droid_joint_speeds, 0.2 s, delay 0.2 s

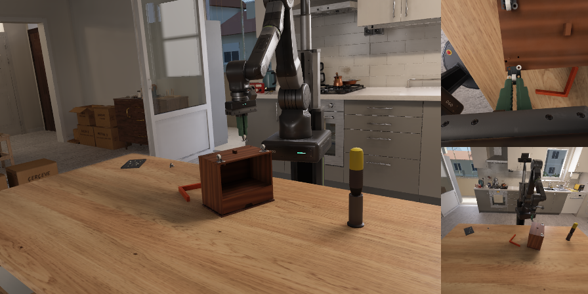R joints 3 27 102 0 53 118, 450 -86 233, -2 1 -100, 85 -52 -2, 6. Torso joints 495. Base. Camera 1688 466 503, -86 -45 -23, -45 89 -7

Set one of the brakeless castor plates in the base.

[0.00, 0.00, 0.00, 0.00, 0.00, 0.00, 0.95, 0.000, 0.000, 0.000, 0.00]
